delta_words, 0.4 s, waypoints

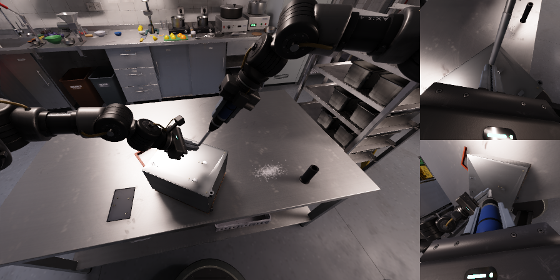R 36 325 409, -49 87 0, 87 49 0, 37. L -59 470 403, 64 68 36, 33 18 -93, 2. Base. Camera 1504, 0 73 68, 100 0 0

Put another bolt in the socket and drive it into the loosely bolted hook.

R left 4 down 6 near 1 tipaway 0 close 36 L right 2 up 3 tipaway 0 close 2 B500500500
